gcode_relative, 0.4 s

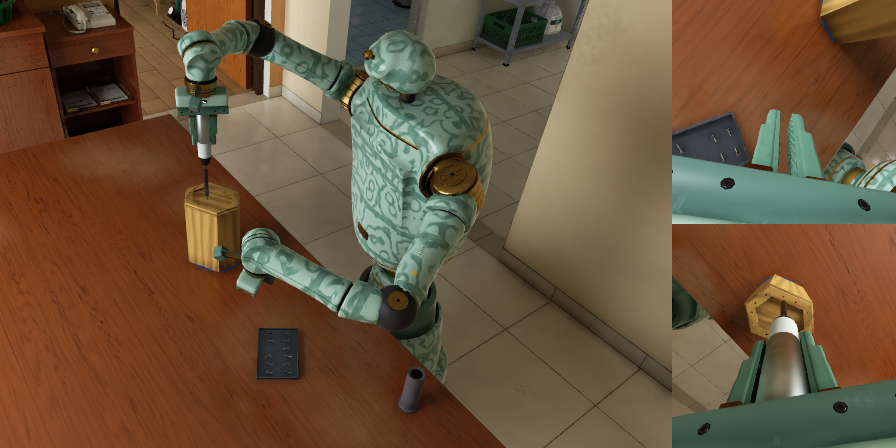R 545 -122 396, 0 0 -100, 98 -17 0, 31. L 500 114 142, -11 -48 -87, -69 -60 41, 9. Base. Camera 835 1080 1133, -38 -69 -62, -90 42 9

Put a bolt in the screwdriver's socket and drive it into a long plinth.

T1 G91 G1 X0.0 Y0.0 Z0.0 A0.0 B0.0 C0.0 S0.0
T2 G91 G1 X-13.3 Y49.8 Z-36.0 A19.3 B-2.3 C17.7 S9.7
